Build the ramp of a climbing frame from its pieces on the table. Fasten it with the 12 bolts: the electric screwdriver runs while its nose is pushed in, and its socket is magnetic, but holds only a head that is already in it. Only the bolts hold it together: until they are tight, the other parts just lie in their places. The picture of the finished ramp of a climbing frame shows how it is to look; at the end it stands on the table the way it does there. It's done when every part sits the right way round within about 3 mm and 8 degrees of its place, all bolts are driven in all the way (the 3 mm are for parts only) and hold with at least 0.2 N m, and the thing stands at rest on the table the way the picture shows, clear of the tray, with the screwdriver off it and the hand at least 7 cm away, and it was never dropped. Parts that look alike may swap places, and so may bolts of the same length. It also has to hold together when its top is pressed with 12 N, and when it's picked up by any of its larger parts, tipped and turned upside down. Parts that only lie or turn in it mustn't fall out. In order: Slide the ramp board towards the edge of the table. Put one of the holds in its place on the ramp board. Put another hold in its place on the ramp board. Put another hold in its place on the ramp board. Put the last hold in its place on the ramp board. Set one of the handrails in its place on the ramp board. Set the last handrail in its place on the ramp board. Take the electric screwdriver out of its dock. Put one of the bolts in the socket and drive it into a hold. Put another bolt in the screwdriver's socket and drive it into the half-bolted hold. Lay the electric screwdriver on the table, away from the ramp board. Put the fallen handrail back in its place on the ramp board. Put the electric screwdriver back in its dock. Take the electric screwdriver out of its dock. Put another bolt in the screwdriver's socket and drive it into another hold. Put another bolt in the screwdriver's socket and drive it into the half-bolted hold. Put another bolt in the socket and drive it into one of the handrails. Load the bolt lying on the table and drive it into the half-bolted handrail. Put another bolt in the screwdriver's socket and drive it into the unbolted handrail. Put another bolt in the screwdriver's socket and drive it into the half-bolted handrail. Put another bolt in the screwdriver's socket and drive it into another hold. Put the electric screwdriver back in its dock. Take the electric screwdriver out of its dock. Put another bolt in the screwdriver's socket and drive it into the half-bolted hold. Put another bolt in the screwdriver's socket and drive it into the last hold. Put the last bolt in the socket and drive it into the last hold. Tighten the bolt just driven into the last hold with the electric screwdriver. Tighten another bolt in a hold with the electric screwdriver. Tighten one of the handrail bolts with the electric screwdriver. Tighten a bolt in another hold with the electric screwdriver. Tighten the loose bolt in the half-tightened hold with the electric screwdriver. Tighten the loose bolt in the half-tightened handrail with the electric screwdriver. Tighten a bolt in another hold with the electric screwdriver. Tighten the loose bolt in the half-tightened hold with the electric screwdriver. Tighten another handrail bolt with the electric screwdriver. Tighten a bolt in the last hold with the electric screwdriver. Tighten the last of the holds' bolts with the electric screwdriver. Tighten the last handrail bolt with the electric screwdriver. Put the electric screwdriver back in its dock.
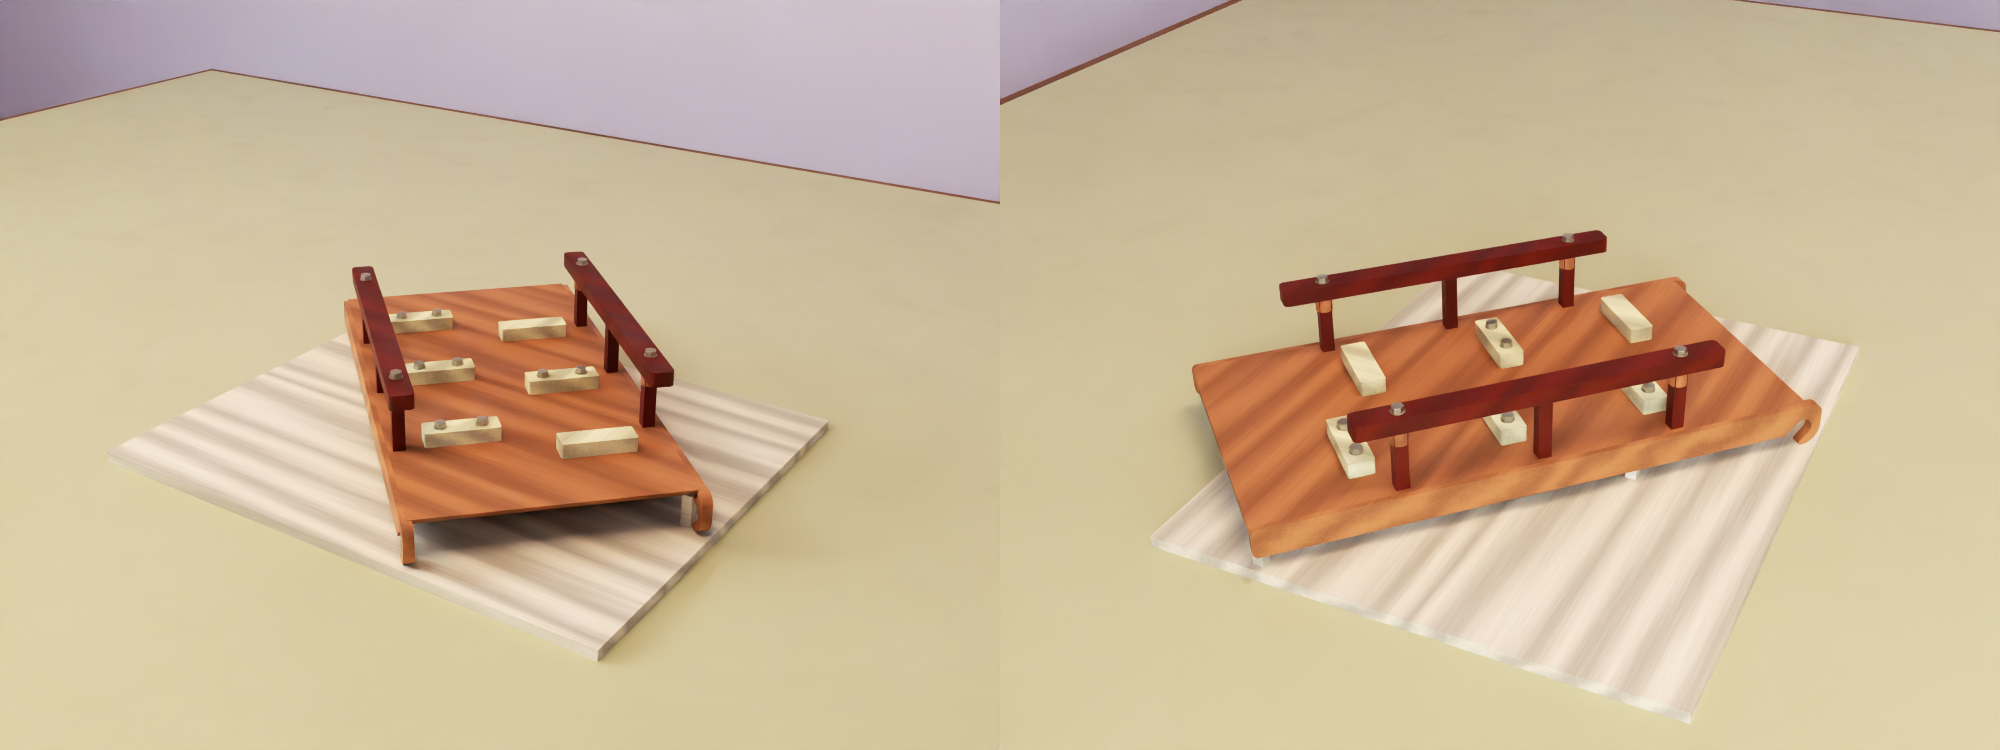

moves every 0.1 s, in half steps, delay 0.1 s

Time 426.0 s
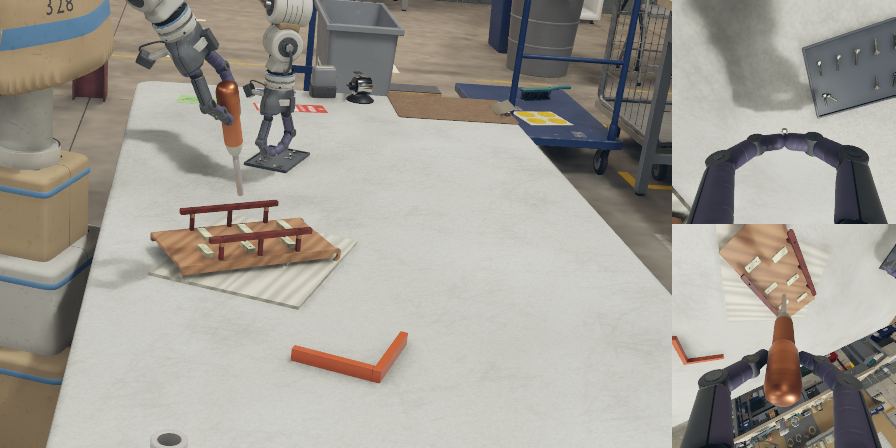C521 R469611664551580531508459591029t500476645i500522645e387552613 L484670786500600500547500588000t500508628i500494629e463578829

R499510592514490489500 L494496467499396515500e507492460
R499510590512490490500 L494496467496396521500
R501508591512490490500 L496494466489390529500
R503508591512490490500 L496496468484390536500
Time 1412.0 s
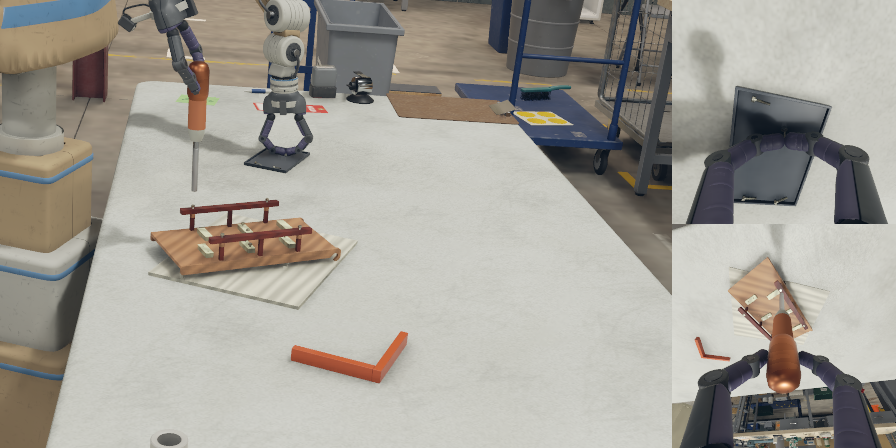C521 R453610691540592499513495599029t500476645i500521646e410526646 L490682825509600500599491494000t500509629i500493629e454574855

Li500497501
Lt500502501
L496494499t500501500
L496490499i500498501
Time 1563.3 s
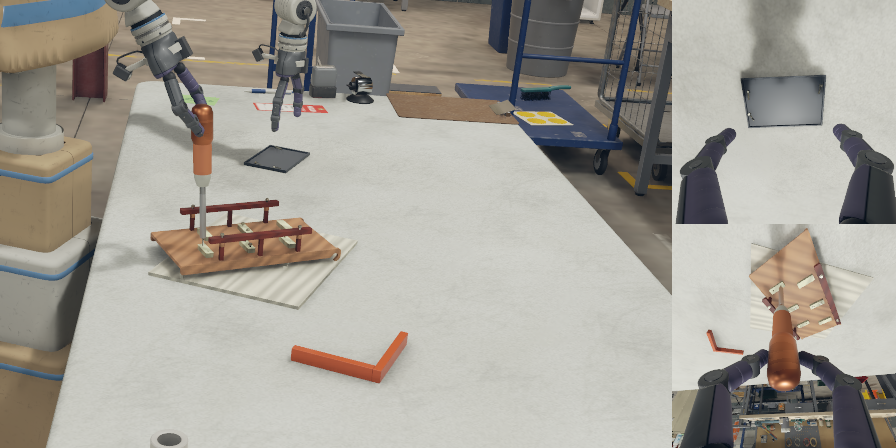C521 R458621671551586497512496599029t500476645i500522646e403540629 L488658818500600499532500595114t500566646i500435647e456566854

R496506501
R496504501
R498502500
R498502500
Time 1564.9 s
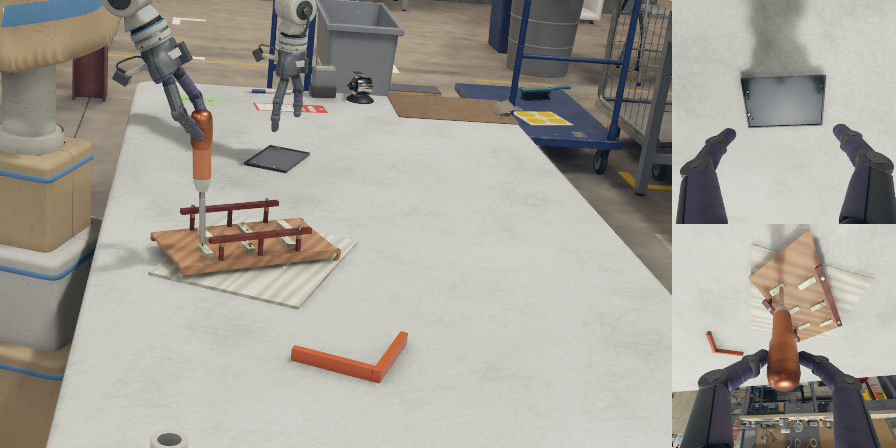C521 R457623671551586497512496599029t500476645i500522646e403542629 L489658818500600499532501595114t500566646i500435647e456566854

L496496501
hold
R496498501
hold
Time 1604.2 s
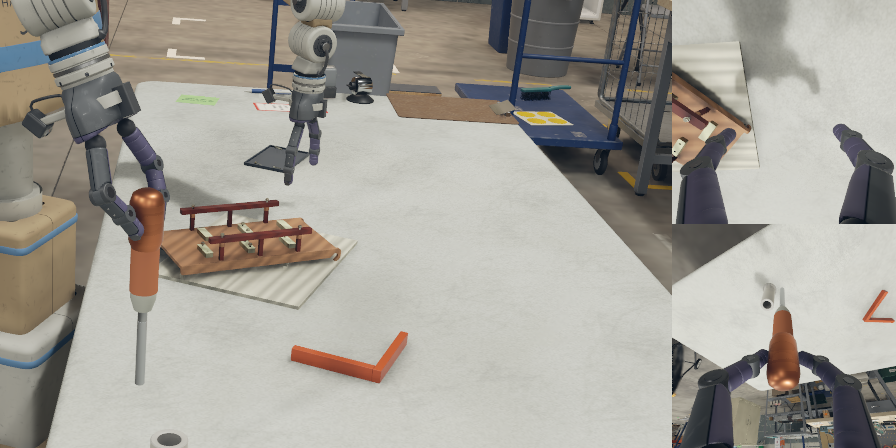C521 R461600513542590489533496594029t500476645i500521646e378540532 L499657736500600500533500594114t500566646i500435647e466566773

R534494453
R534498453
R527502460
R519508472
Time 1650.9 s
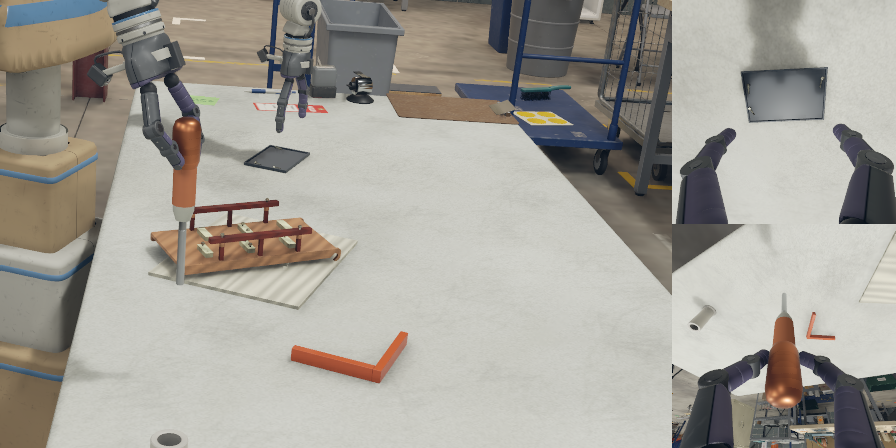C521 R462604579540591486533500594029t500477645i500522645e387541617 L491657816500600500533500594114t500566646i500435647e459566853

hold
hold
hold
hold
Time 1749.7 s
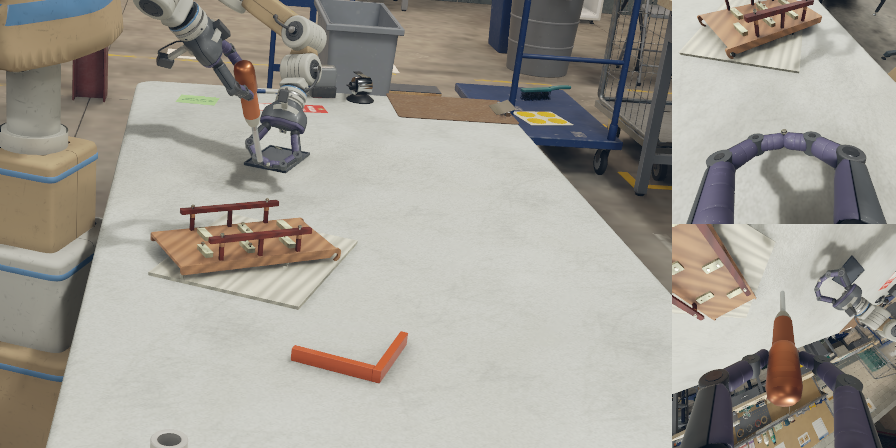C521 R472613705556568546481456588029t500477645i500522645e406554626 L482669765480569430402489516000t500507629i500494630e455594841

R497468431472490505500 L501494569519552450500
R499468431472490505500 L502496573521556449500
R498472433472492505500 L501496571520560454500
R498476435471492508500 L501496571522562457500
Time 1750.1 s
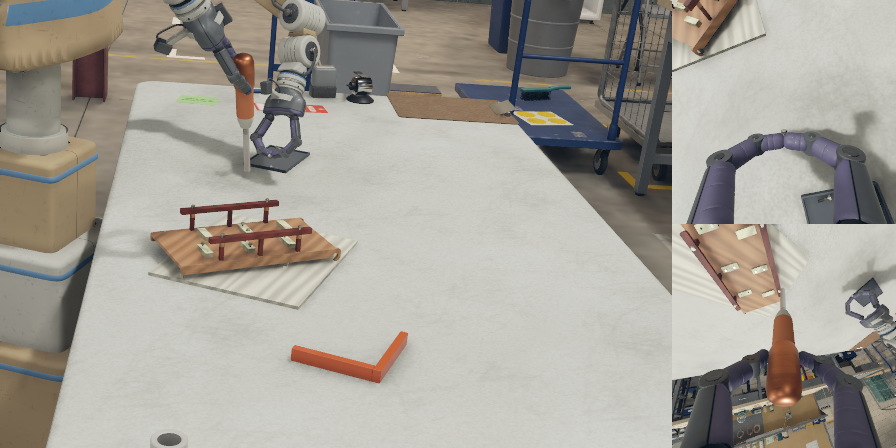C521 R472606689551579535475475593029t500477645i500522645e401545624 L483669781486584448418520554000t500507629i500494630e455587849

R496478436471490508500 L502496573523564461500
R497480440473490507500e498462513 L501496571524564465500
R495482444475492507500 L499496569525566469500i500505496
R495486454479494506500 L499496567525566473500
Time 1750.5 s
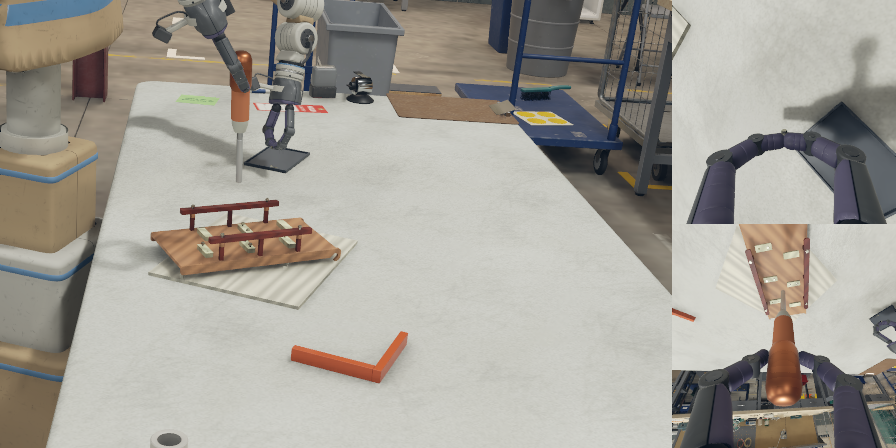C521 R471603676544587522469492595029t500477645i500522645e400538625 L484669797491594468458526587000t500506629i500494630e455580853

R496490468485496505500 L499498567528568476500
R497494482 L500498565528568478500
R497496493 L499502561527564483500
R495496497498500500500 L498508553524556487500e509486494
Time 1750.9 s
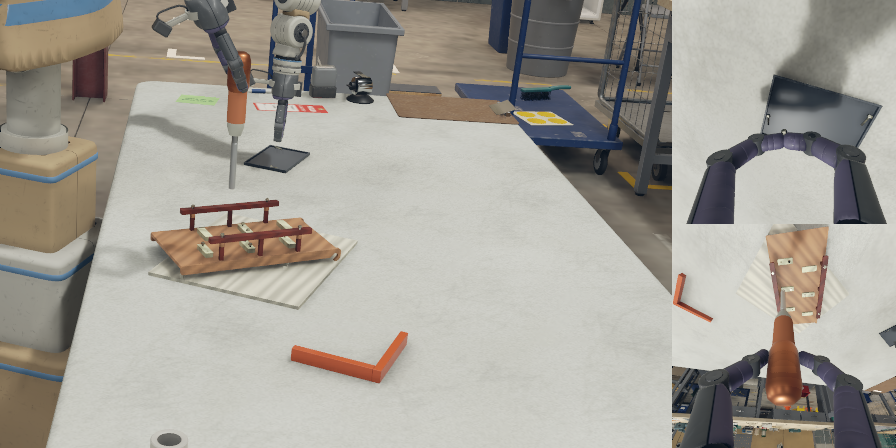C521 R471602670541590515467499594029t500477645i500522645e400534626 L485669811497599489508511599000t500506629i500495630e455576855

L497520537517540493500
L498530521509522496500
R498496500 L496538511506508499500
L497540505
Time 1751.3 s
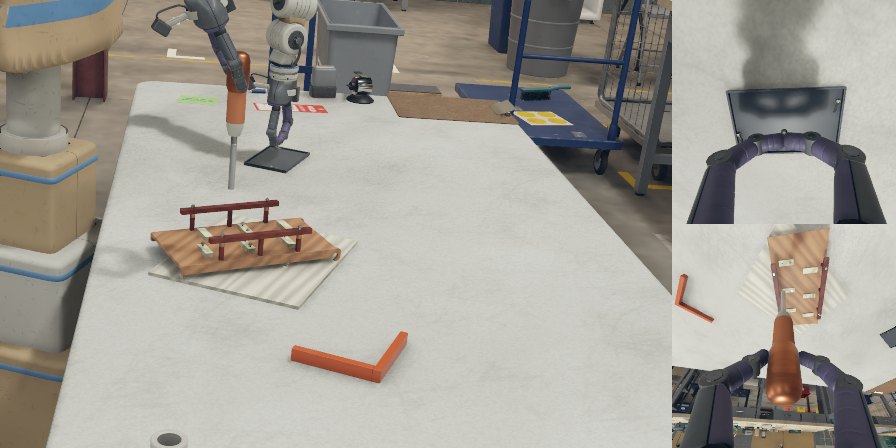C521 R471602670541590515467500594029t500477645i500522645e400534627 L485673818500600499532501595000t500506629i500495630e456575854

L496534503
L498522500
L496512501
hold
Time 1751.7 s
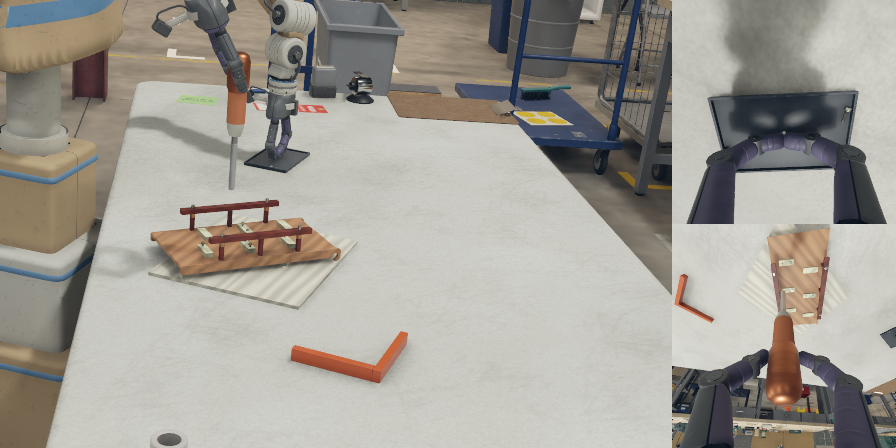C521 R471602670541590515467500594029t500477645i500522645e400534627 L485681819500600500532500595000t500506629i500495630e456579852

Li500502498
Lt500501500i500499500
Lt500503500i500497500
Lt500504500i500496500
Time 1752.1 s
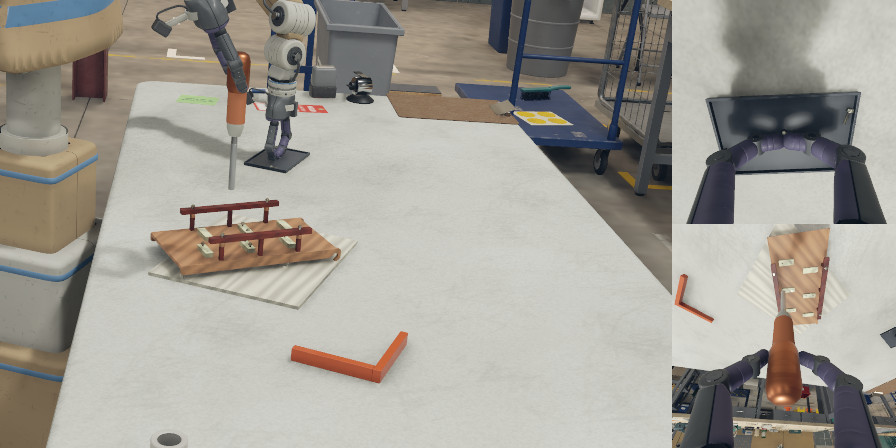C521 R471602670541590515467500594029t500477645i500522645e400534627 L485682819500600500532500595000t500506629i500494630e456579852

hold
Lt500502501i500497501
Lt500503501i500497501
Li500497501
hold
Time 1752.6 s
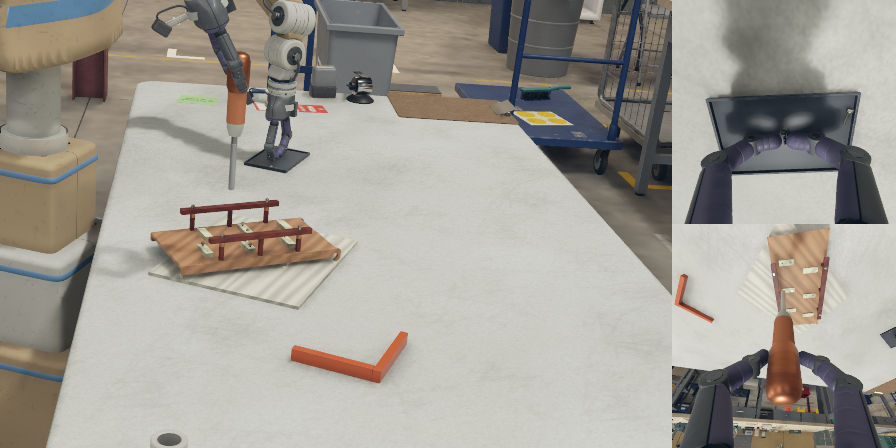C521 R471602670541590515467500594029t500477645i500522645e400534627 L485682819500600500532500595005t500511630i500490630e456579852

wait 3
L498494500
L498488500
L498480498
L500474498
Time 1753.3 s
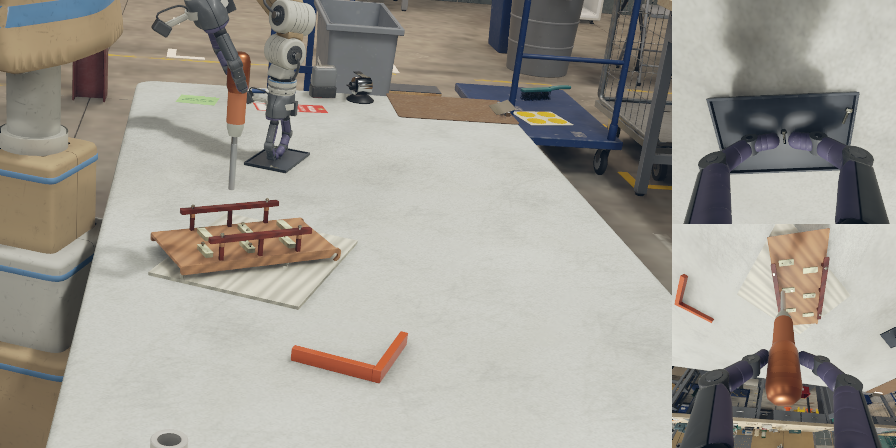C521 R471602670541590515467500594029t500477645i500522645e400534627 L485681819500600500532500595008t500513630i500488631e456579852

L500470500
L496470501
L496474501
L498480500
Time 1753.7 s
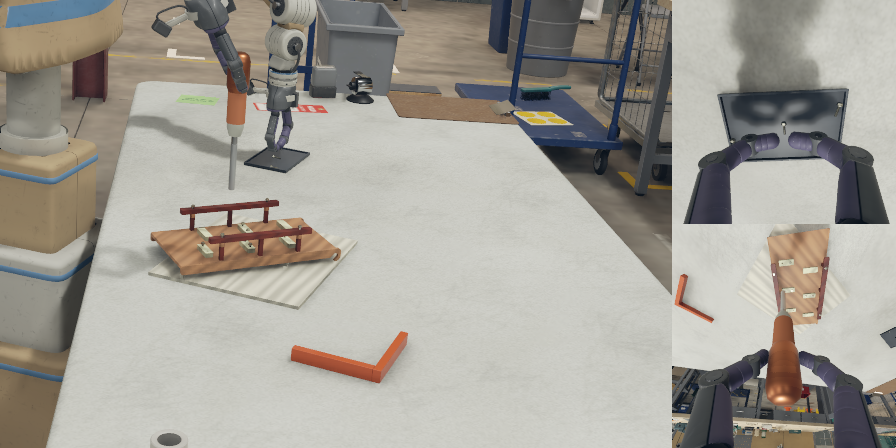C521 R471602670541590515467500594029t500477645i500522645e400534627 L485677819500600500532500595008t500513630i500488631e456576854

L498488498
L498494498
hold
hold
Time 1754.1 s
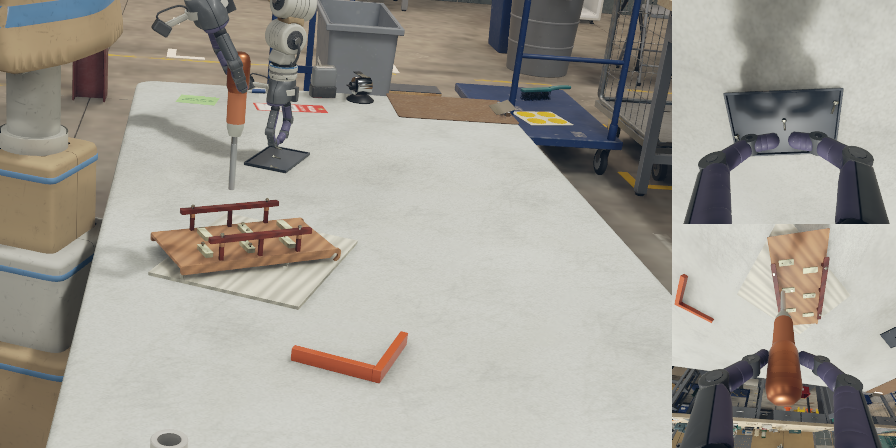C521 R471602670541590515467500594029t500477645i500522645e400534627 L485674819500600500532500595008t500513630i500488631e456575854

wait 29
L500500498500496500500
L500502498500492500500
L500500500
L500498500500496500500
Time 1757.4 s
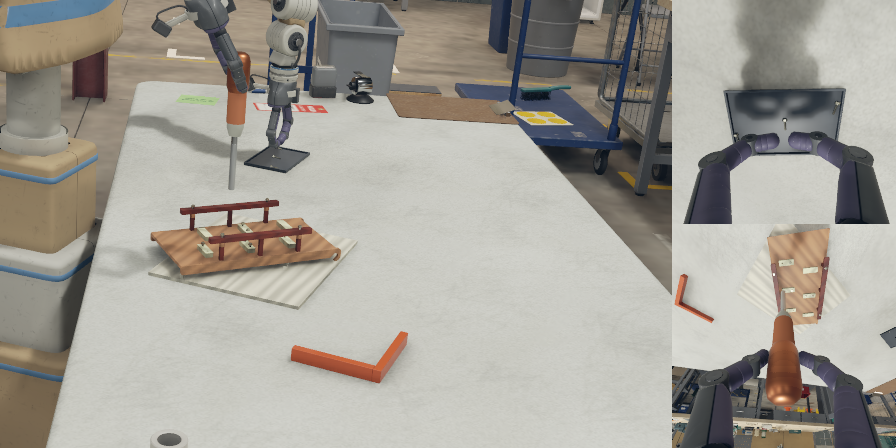C521 R471602670541590515467500594029t500477645i500522645e400534627 L485674819500600500529500596008t500513630i500488631e456576854

L498498500
hold
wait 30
L498502500
L498510500
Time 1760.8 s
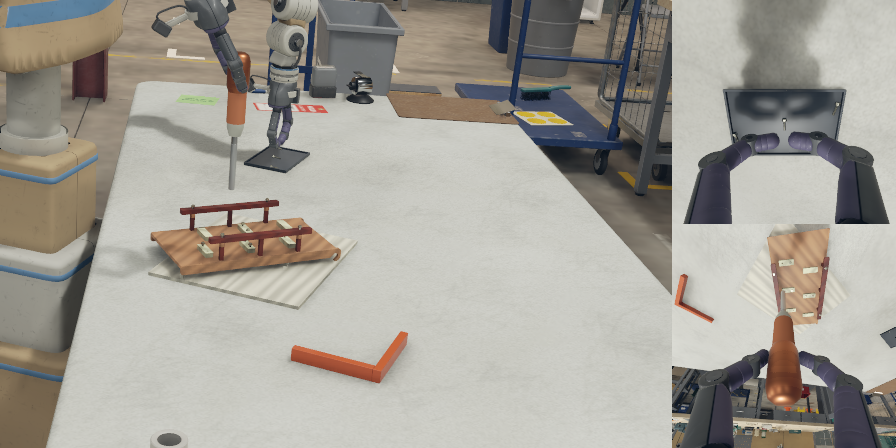C521 R471602670541590515467500594029t500477645i500522645e400534627 L485674819500600500528500596008t500513630i500488631e456576854

L498522500500498498500
L500528498
L498528498
L498520498
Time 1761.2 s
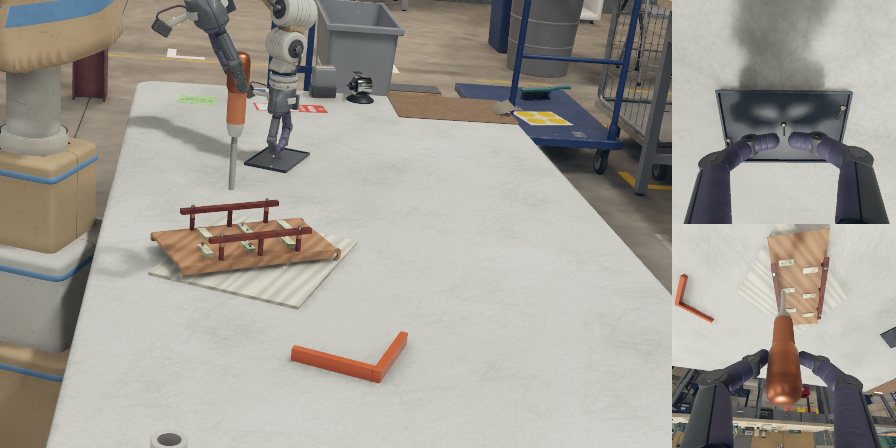C521 R471602670541590515467500594029t500477645i500522645e400534627 L486679819500600500527500596008t500513630i500488631e456578853

L498514500
L498506500t500499500i500501500
L498504500500500500500
L498504500t500498501i500502501
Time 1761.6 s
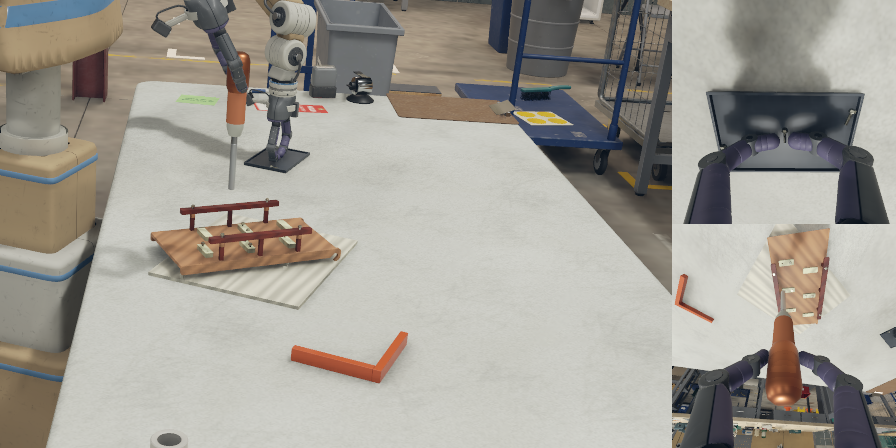C521 R471602670541590515467500594029t500477645i500522645e400534627 L486682819501600500527500596007t500512629i500488630e456580852

L498506500t500498499i500503499
Lt500495498i500508496
Lt500493496i500511494
Lt500494498
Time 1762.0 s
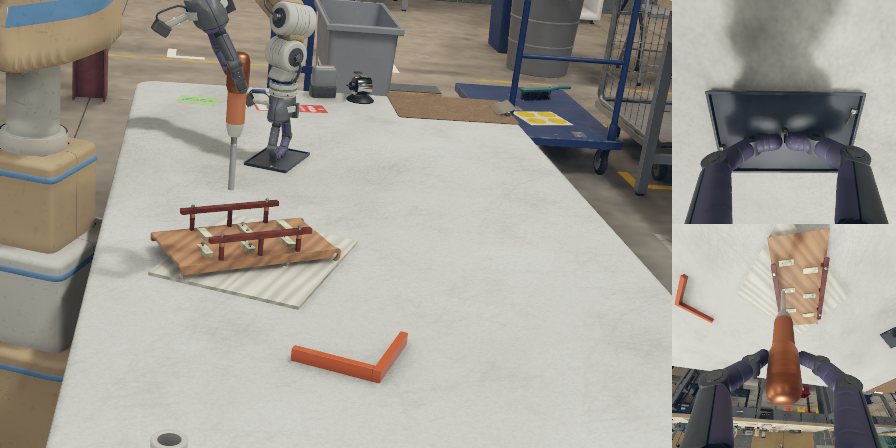C521 R471602670541590515467500594029t500477645i500522645e400534627 L486682819501600500527500596000t500509627i500492628e456580851

Li500509496
L496502501
Lt500494498i500510496
Li500510495
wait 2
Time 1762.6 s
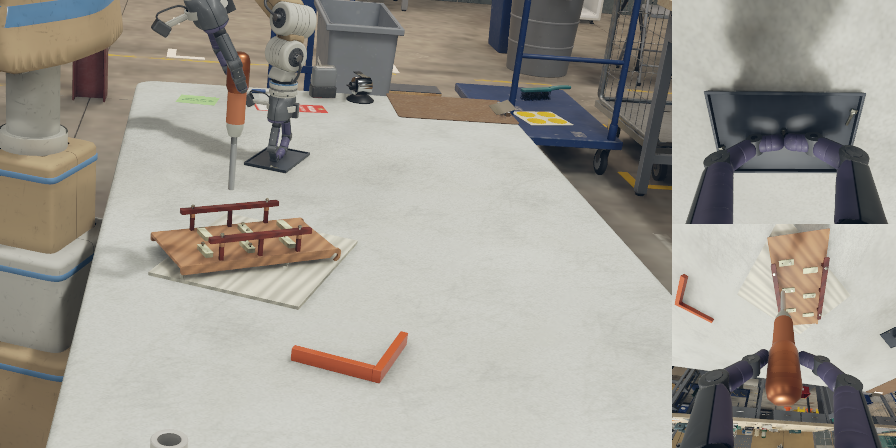C521 R471602670541590515467500594029t500477645i500522645e400534627 L486682819501600500527500596000t500508628i500493628e456580851

L496502501
L496498501
R498496502 L496492501
R499496504502500500500 L496488501t500493497i500511494
R496498513506502497500 L498486500t500493496
R497500525511504496500 L498486498t500493496i500512493
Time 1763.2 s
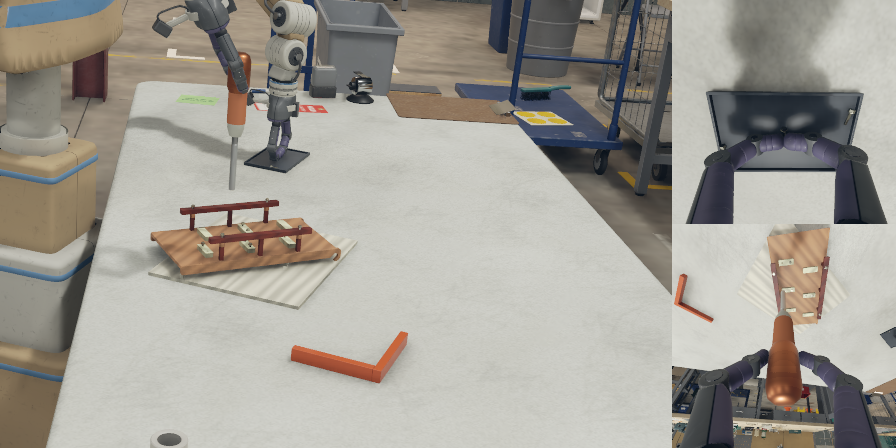C521 R471602670541590515467499594029t500477645i500522645e400534627 L486682819500600500527500596000t500507628i500493629e456580852

R497504539517506495500 L497478494500496500500
R498508551523508494500 L498466490500488500500
R497510562527510491500 L499460472500466502500
R498512565529510490500e509530496 L497462450499444506500
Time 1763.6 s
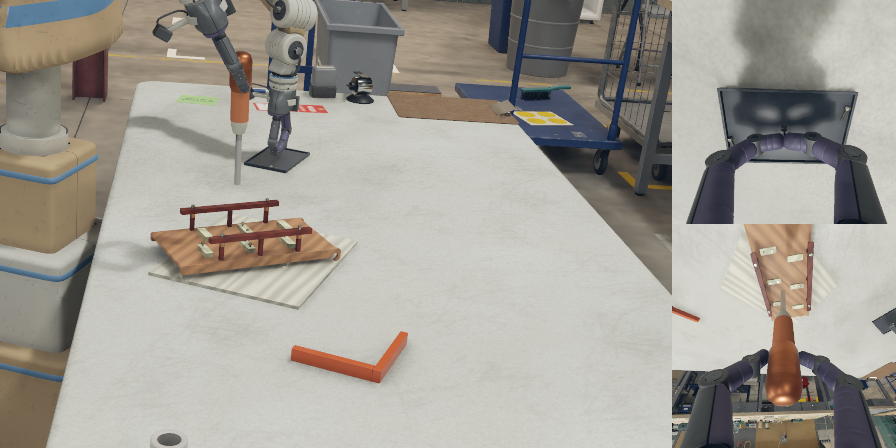C521 R471604678545587523471490595029t500477645i500522645e400538625 L486678818501600500524500597000t500507629i500494629e456578853

R501514567529510492500 L495472432497422515500
R498518565529510494500 L496482425495406525500t500494497i500510494
R499520569529510494500 L495488420490394534500t500496499i500506497e527508436
R499522569528508495500 L495488420485392538500t500498499i500504498
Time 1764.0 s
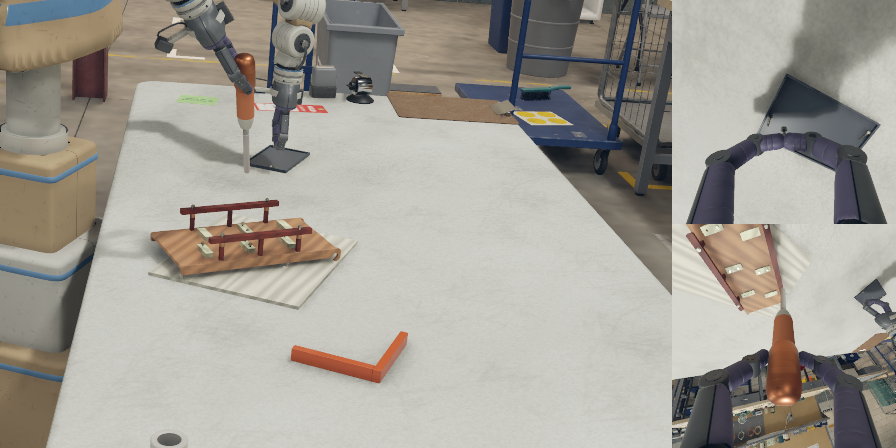C521 R472607690551579534476475594029t500477645i500522645e403545625 L485672808494600497481502598000t500507629i500494629e460579844

R499526571529508494500 L495488420476392537500
R499526571529508494500e521554512 L492490424472396534500i500505496
R500530573530510496500 L492494424467404531500t500497498i500506496e474540525
R499532571528508497500 L492496424464420527500t500496498i500507496
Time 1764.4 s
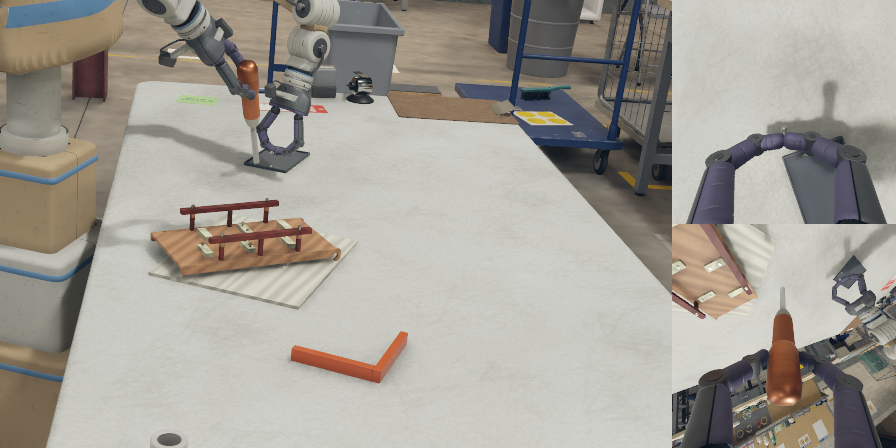C521 R473613707557568547482455587029t500477645i500522645e407555627 L484670788479593470414497551000t500507629i500494630e461584840

R500528565526508495500 L495494422460442524500t500495498
R497538558522506498500 L491500422460462524500t500495497i500508495
R501532549514504499500 L495496430463480519500t500495497i500509494
R505532540508502499500 L497494442470488514500t500494496i500510493
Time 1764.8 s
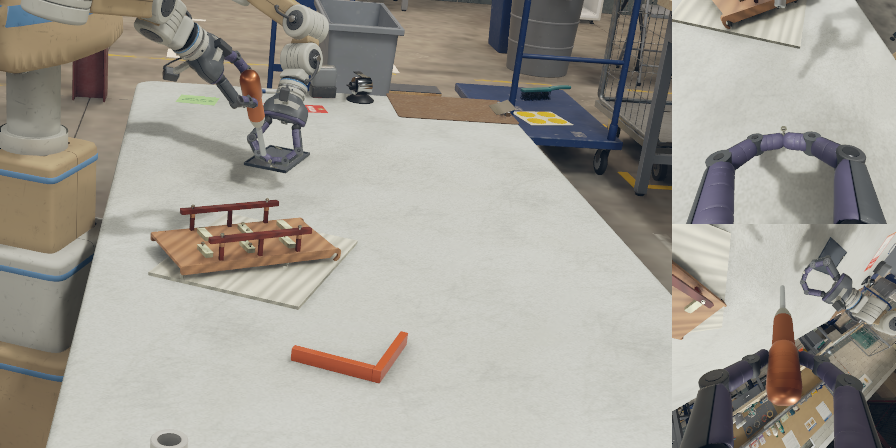C521 R473620721561558555486440579029t500477645i500522645e411567631 L482670771481577439402485511000t500506629i500494630e455592843

R504528530 L496494458479494508500i500511493
R502520520 L496496478489498504500i500512492
R500510512 L496496491t500493495
R499504506 Lt500494497i500510494
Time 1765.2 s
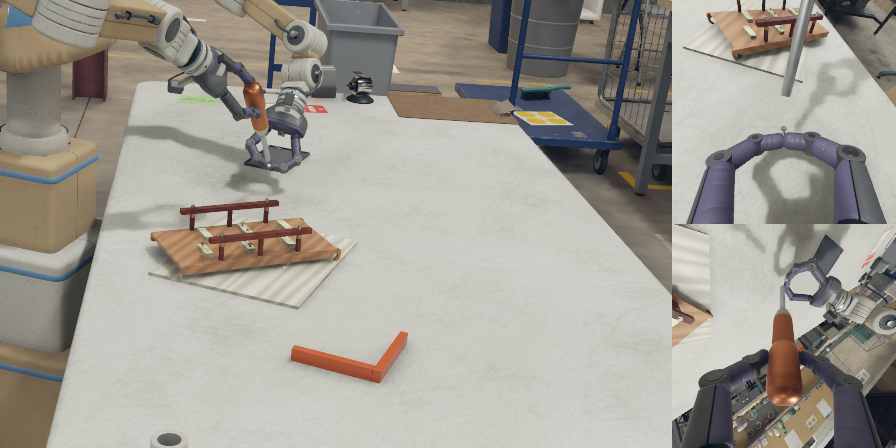C521 R475626727561556556486438577029t500477645i500522645e414574636 L482669762479566428403479509000t500506629i500494630e455596839

R498500500502500500500 Lt500497498i500506496
Lt500498499i500505497
hold
hold
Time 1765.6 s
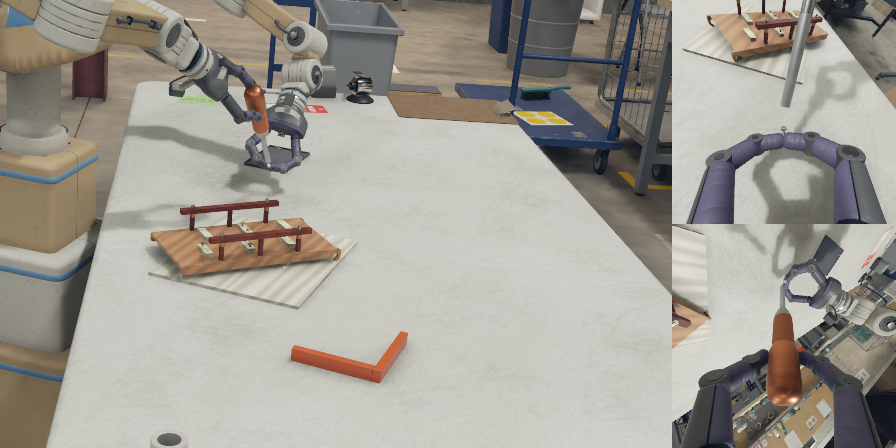C521 R475627729561556556486438577029t500477645i500522645e414575637 L482669762479565427403479509000t500506629i500494630e455596838

hold
hold
hold
hold
hold
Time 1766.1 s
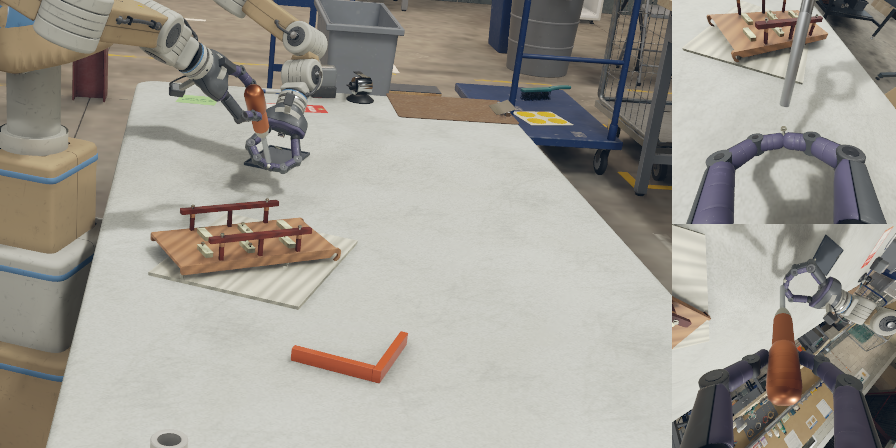C521 R475627728561556556486438577029t500477645i500522645e414575637 L482669762479565427403479509000t500506629i500494630e455596839

hold
hold
hold
hold
hold
hold
hold
hold
hold
hold
hold
hold
hold
hold
hold
Li500506496
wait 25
L499494494
L500490488
L499486482
L496482480
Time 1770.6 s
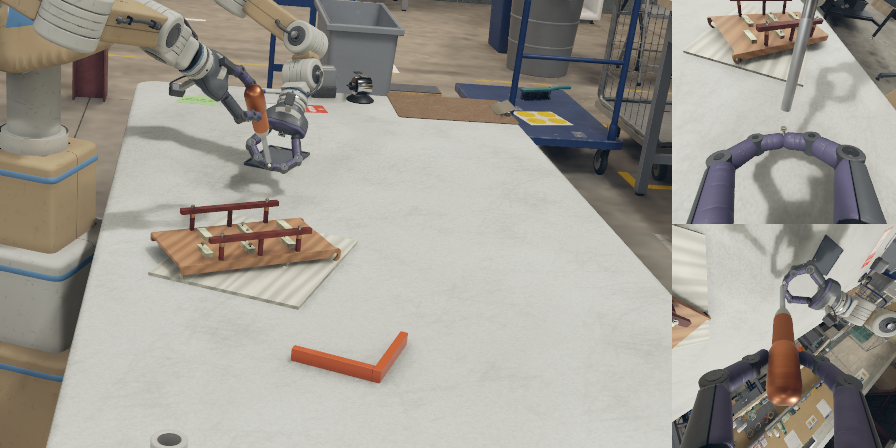C521 R475627728561556556486438577029t500477645i500522645e414575637 L482668760479565427403479509000t500506629i500494630e455596838

L497484484t500498500
L498486490
L497490494
L495490497
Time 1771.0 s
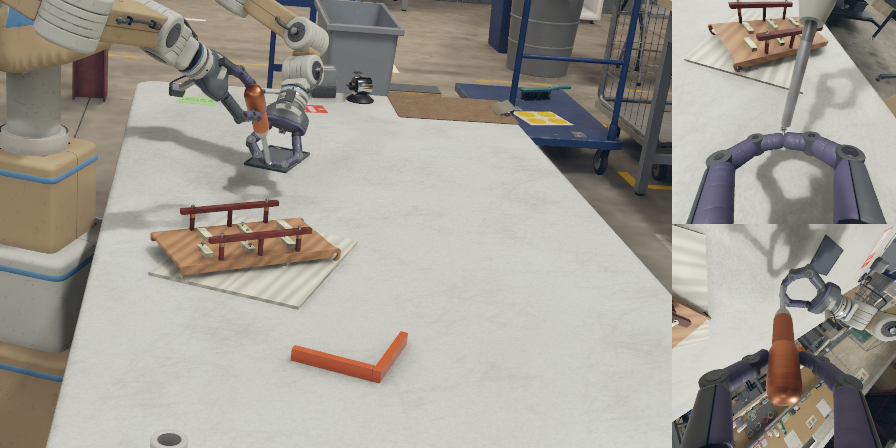C521 R475627728561556556486438577029t500477645i500522645e414575637 L482666757479565427403479509000t500506630i500494630e456596837

hold
Ri500467484 L498494498
hold
hold
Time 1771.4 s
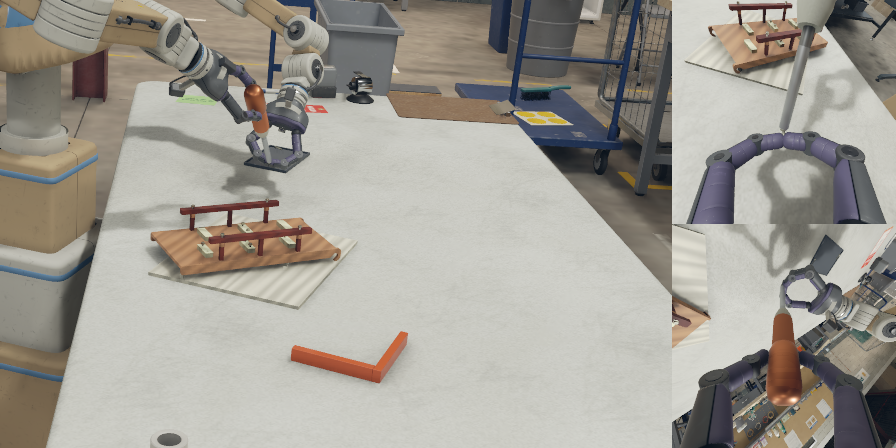C521 R475627728561556556486438577029t500477645i500522645e414575637 L482665757479565427403479509000t500506630i500494630e456596837

hold
hold
Lt500499499
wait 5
L496496499500500498500
L496498499499504494500
L498498498498508490500
R498496500 L498496498495512487500
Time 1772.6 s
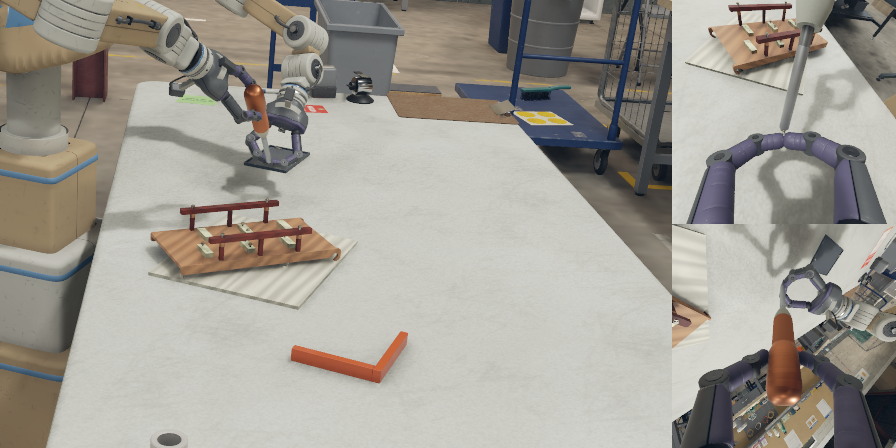C521 R475627728561556556486438577029t500477645i500522645e414575636 L482665757479565427402480510000t500507629i500494630e456596837

L498496498495514483500
L498496500495514483500
L500496498497514482500
L500496498497514484500
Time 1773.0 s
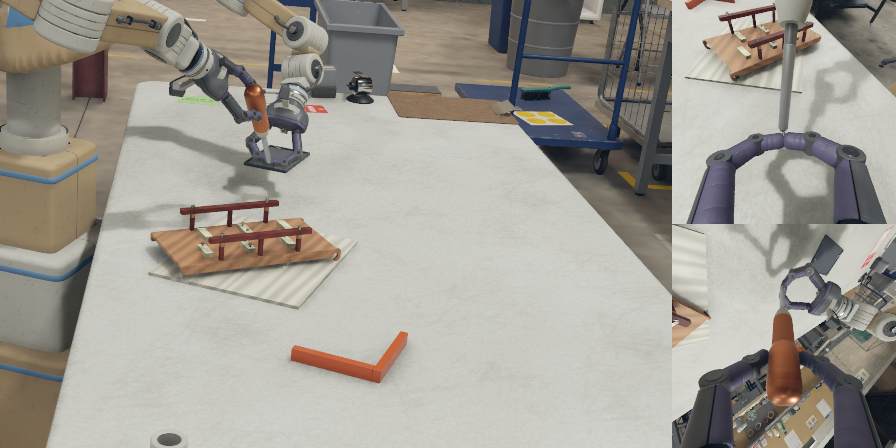C521 R475627728561556556486438577029t500477645i500522645e414575637 L482665757480565426402491519000t500507630i500494630e456595838

L498496498498510488500
L498496500499506494500
hold
hold
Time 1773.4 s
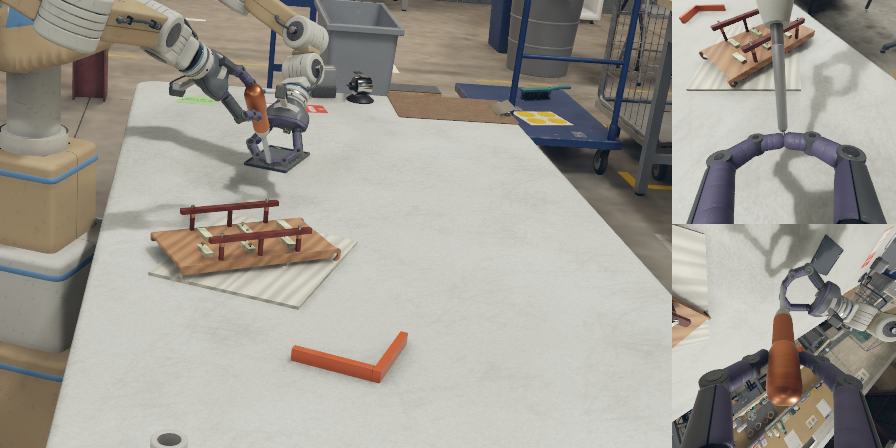C521 R475627728561556556486438577029t500477645i500522645e414575637 L483665757480565427404500526000t500507630i500494630e456595837

hold
L496496499
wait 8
R498496500501504504500
R498496500502510510500
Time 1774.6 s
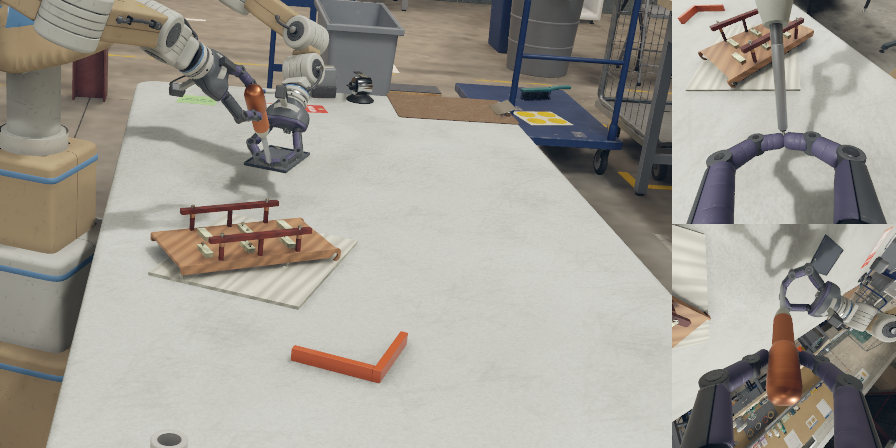C521 R475627728561556556486438577029t500477645i500522645e414575637 L483665757479565427404500527000t500507630i500494630e456595837

R500494502506518519500
R500494502507526527500 L496496499
R502494500508534533500
R504494499509534535500
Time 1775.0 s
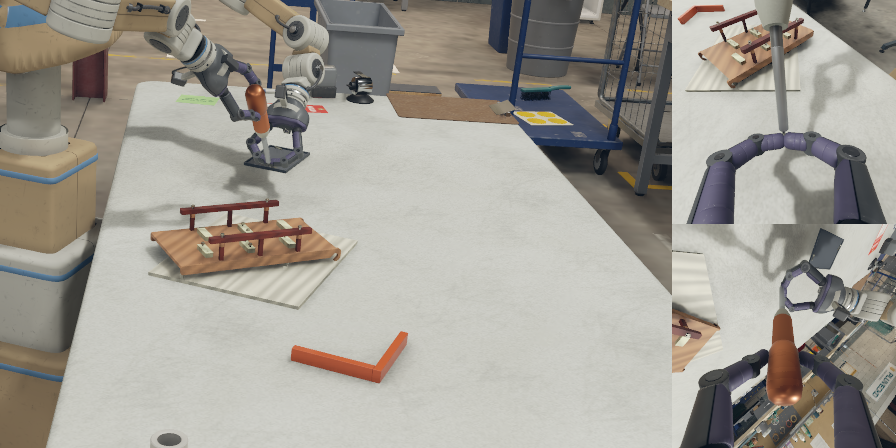C521 R476627729560563550507434575029t500477645i500522645e417572640 L483665757479565427404500527000t500507630i500494630e456595837

R504494499509534537500
R502494498509534535500 L498496498t500497499i500506495
R500494498511536535500
R498496498510534533500 Lt500498500i500505496
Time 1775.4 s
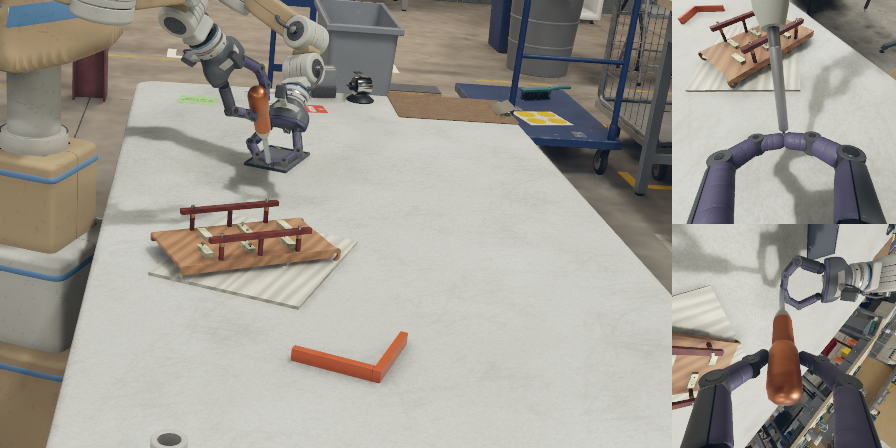C521 R477627728553574540541436565029t500477645i500522645e422568647 L483665757479565427404500527000t500507630i500494630e456595837

R498496498510534533500e517480534
R498494498511534535500 L496496499
R498494498510534533500
R496494499510534531500
